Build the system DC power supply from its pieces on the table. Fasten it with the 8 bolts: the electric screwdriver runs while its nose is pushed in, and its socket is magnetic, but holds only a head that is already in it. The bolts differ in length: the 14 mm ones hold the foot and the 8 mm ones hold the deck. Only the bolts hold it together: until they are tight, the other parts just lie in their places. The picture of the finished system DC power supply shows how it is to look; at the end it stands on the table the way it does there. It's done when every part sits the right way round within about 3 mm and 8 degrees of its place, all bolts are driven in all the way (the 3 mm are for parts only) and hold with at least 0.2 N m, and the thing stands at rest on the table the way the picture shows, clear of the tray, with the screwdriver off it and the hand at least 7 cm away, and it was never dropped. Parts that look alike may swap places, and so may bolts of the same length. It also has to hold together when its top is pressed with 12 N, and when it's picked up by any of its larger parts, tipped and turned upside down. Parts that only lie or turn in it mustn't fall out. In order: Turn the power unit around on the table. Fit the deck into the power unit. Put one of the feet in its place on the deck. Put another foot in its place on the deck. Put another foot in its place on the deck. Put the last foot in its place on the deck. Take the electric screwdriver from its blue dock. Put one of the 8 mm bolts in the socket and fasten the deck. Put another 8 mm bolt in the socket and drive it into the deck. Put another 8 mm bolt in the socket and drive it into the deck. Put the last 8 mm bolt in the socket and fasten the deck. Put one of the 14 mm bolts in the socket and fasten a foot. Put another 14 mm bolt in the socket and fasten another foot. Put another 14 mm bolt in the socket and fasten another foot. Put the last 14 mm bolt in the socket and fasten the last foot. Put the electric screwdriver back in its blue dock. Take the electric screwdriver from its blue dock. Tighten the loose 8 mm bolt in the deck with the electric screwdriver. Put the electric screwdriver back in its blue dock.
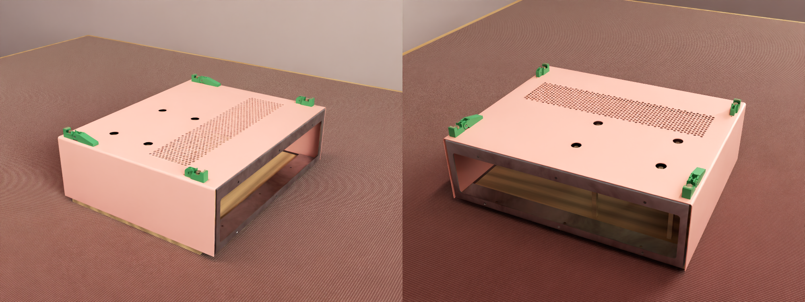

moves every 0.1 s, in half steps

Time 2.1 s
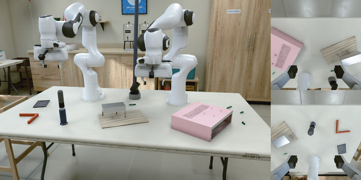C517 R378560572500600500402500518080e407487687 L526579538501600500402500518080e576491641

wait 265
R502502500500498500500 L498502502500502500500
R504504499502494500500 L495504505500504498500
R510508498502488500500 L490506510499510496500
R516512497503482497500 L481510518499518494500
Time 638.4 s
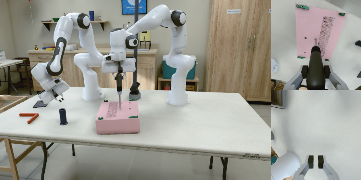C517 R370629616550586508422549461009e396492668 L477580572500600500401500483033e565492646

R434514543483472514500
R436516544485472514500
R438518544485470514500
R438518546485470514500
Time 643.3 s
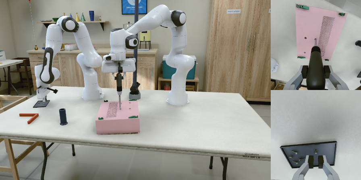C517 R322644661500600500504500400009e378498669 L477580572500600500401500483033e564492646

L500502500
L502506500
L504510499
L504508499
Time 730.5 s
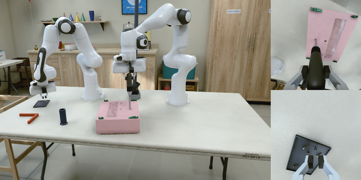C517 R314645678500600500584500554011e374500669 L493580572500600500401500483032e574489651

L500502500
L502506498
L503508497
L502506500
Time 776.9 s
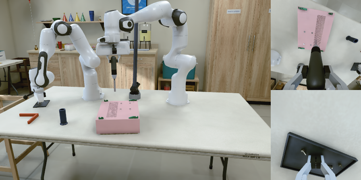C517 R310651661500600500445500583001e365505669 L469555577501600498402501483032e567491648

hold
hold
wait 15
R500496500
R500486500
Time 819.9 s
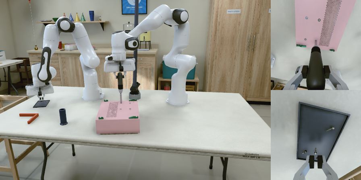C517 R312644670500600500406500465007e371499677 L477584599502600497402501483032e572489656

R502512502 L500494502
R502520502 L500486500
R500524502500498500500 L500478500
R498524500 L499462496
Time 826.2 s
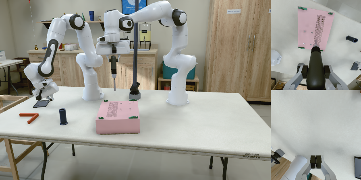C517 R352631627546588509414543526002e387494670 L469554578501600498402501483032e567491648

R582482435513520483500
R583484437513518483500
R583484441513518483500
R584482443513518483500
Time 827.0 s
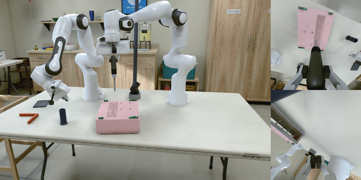C517 R389623603568572512436550559002e394494665 L469554578501600497402501483032e567491648

R593480457519516482500
R594478459521516481500
R594478459521516481500
R594480459522518481500
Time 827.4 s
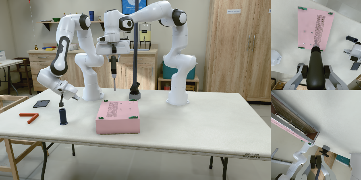C517 R407619596577563514449547572002e397495661 L469554578501600497402501483032e567491648

R594480463524516480500
R593478466524516480500
R589478467524516480500
R585480469526514480500
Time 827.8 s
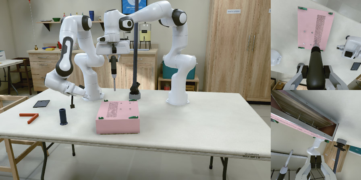C517 R429614588587547515465536587002e399497656 L469554578501600497402501483032e567491648

R582480470528512480500
R576478471528512480500
R569480471528512480500
R567484471529510482500
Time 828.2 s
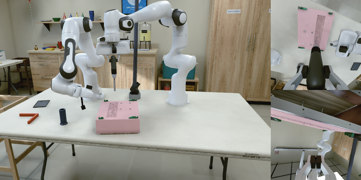C517 R445609582594531517476519595002e400501650 L469554578501600497402501483032e567491648

R564486472531510481500
R560486473529508482500
R552490476523506485500
R548492486518504488500
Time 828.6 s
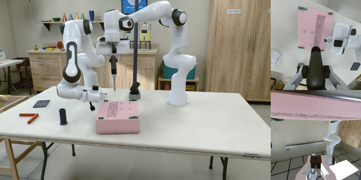C517 R458606577597516518482502598002e401505644 L469554578501600497402501483032e567491648

R544494495509504492500
R544496503
R540498506
R530498506
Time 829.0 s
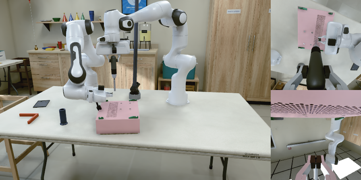C517 R467606577598513517483500599002e403506643 L469554578501600498402501483032e567491648

R517498502
hold
hold
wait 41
R504498499
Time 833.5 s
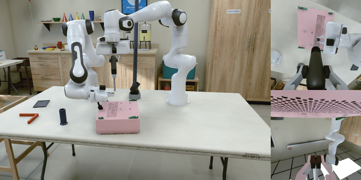C517 R468605577598513516483500599002e404505643 L469554578501600498402501483032e567491648

R511496502
R513490501
R508486500
R502484500
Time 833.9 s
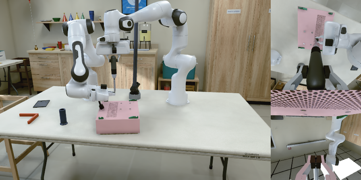C517 R470604577598513516483500599002e405504644 L469554578501600498402501483032e567491648

R500486502
R500484500
R500484500
R500486500
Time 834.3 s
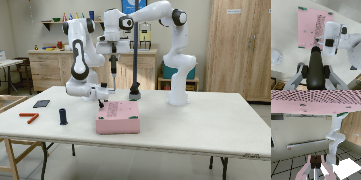C517 R470601578598514516484500599002e405503646 L469553578501600498402501483032e567491648

R500486500
R500490500
R500498500
R502504500
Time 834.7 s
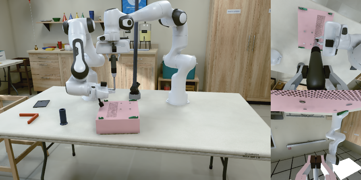C517 R470600578598514516484500599002e405503647 L469552578501600498402500482032e567491648

R500506500
R500508500
R500506500
R500504500
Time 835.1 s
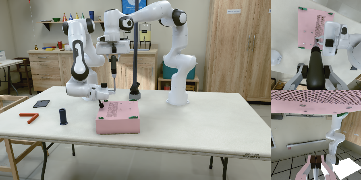C517 R470602577598513516483501599002e405504645 L469553578501600497402501483032e567491648

hold
hold
hold
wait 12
R500500500502500500514
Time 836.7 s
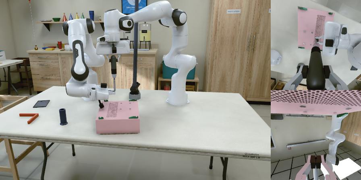C517 R470602578598514516483500599002e405504645 L469554578501600497402501483032e567491648

R500500500502500500510
R500500500500500500500
hold
hold
R491500498
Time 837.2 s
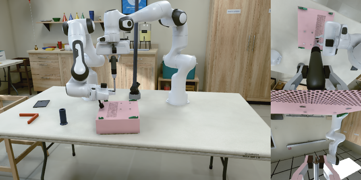C517 R470602578598513516483500599012e405504645 L469554578501600498402501483032e567491648

R480502494
R461504492
R445506491
R437506493496498501500
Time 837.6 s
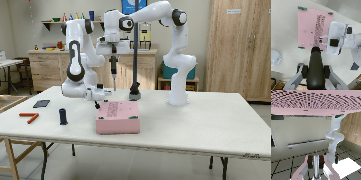C517 R462603576598513516484500599012e402505645 L469554578501600497402501483032e567491648

R440508499490498502500
R450510505480496504500
R459512509473494506500
R462512512467494507500 L503500495
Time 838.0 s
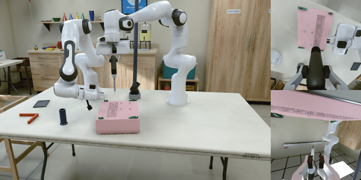C517 R451605577597518517481513597012e400504646 L469554578501600498402501483032e567491648

R462514514465494510500 L510504488
R463514516465492510500 L524510470
R461514517467490509500 L537516455
R458514513467490509500 L551524440
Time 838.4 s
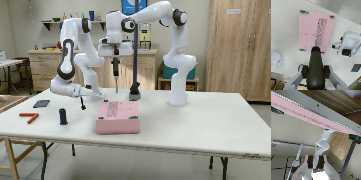C517 R443608580594529516474537589012e399502649 L474556572501600498401501483032e567491647

R458514513467488509500 L559528430
R458514515467488509500 L564528425
R458516515467488509500 L560526426
R456516516469486509500 L556526429
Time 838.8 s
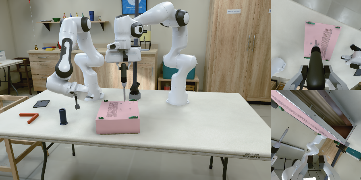C517 R433611583591539515464556574012e398500652 L487563556501600498401501483032e569491643

R454514516469486509504 L558526426
R452512516469486509500 L556526429
R453514518469484509500 L551524432
R451516519469482509497 L539526451
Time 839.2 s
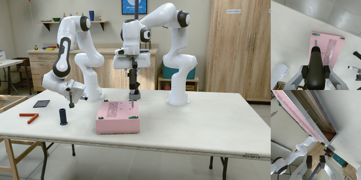C517 R423614587587548515453569554016e397498655 L498569541501600498401500483032e568493637

R447514518470482511500 L526528470
R445514518470484511500 L512524487
R447514520471482508500 L505520495
R445516520472480510500 L502512500
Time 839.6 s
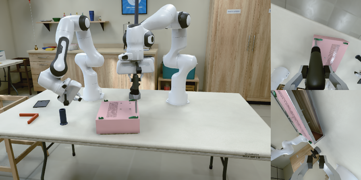C517 R412618591581557514442576530013e395497658 L502574537501600498402501483032e568494634

R443514518472480510500
R443514520473480510500 L498498500
R441516523473478510500
R440516523473478510500
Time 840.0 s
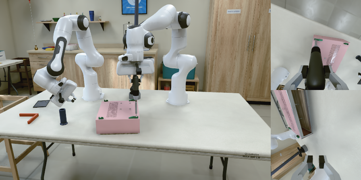C517 R399621595575565513434575503013e394496660 L502575537501600498402501483032e568495634

R440514525473478510500
R438514526476478511500
R438512526476476511500
R440514527475476509500
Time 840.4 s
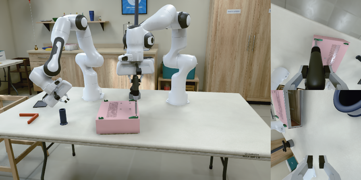C517 R385624601567573512430568477013e392496663 L502575537501600498402501483032e568495634

R439514530477476509504
R437514532478474511500
R437514530478474513500
R439512531478474511497
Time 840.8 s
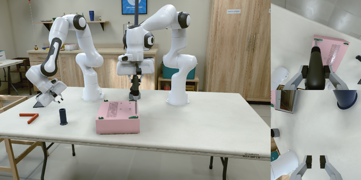C517 R372627607560580510433556452017e390495665 L502575537501600498402501483032e568495634

R440512535480474510500
R440512535480472512500
R442514535482472512500
R442514537482472512500
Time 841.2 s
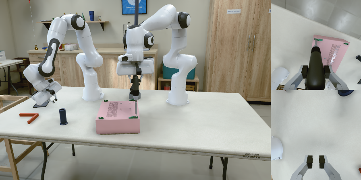C517 R360629614552585509440544433014e387495667 L502575537501600498402501483032e568495634

R444514537482472512500
R446512536482470512500
R447512538484470512500
R447514540486470511500
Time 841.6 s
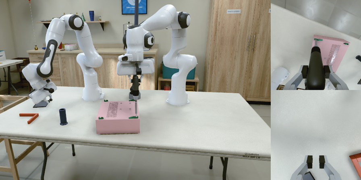C517 R348632622543590507455528416014e385495669 L502575537501600498402501483032e568495634

R449514540486470511500
R451512539486470511500
R453510539486470513500
R455512538486470513500
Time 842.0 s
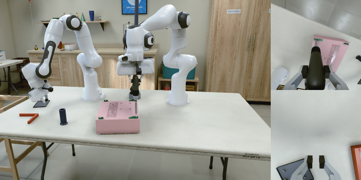C517 R336635632533594506477514404014e382495670 L502575537501600498402501483032e568495634

R455514538488468513500
R457516540490468512500
R461514537491468514500
R462514535491468514500
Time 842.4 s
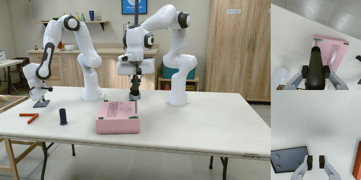C517 R328638639524597504497505400014e379496672 L502575537501600498402501483032e568495634

R462514533491468514500
R462514535492468512500
R464514534495468513500
R466514532495468513500
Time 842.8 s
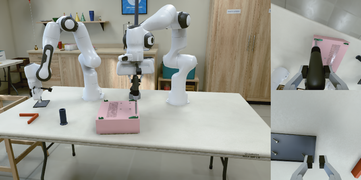C517 R319641647512599502525499403014e375498672 L502575537501600498402501483032e568495634

R468512531495468513500
R471512529495472513500
R477512525496474511500
R483510518498480509500
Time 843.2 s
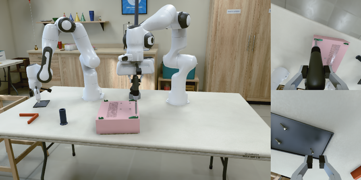C517 R312644653503600500547499412014e371499674 L502575537501600498402501483032e568495634

R490506512499488506500
R495502505
hold
hold
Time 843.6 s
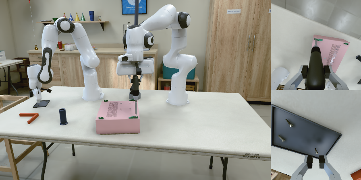C517 R311644655500600500552500414014e370500674 L502575537501600498402501483032e568495634

hold
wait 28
L502500500
L502504500
L502508502
